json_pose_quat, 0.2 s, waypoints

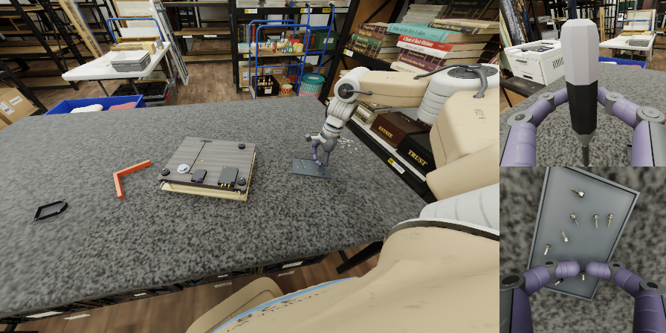R 395 -512 781, 4 7 -100, 91 -41 1, 6, tips 0 -11 130, 0 11 130. L 550 522 1047, 97 20 -11, 21 -98 0, 25, tips 0 21 145, 0 -21 146. Base. Head -29 46. Camera 104 -40 1256, 61 -34 -72, -49 -87 0
{"right": {"position": [0.395, -0.512, 0.781], "rotation": [0.018, -0.840, -0.542, -0.033], "gripper": 0.006, "thumb": [0.000, -0.011, 0.130], "index": [0.000, 0.011, 0.130]}, "left": {"position": [0.550, 0.522, 1.047], "rotation": [0.070, -0.740, -0.076, -0.665], "gripper": 0.025, "thumb": [0.000, 0.021, 0.145], "index": [0.000, -0.021, 0.146]}, "base": [0.000, 0.000, 0.000], "head": [-0.513, 0.796]}

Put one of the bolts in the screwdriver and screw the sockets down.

{"right": {"position": [0.395, -0.512, 0.782], "rotation": [0.018, -0.839, -0.542, -0.034]}, "left": {"position": [0.550, 0.522, 1.048], "gripper": 0.011, "thumb": [0.000, -0.008, 0.131], "index": [0.000, 0.023, 0.119]}}
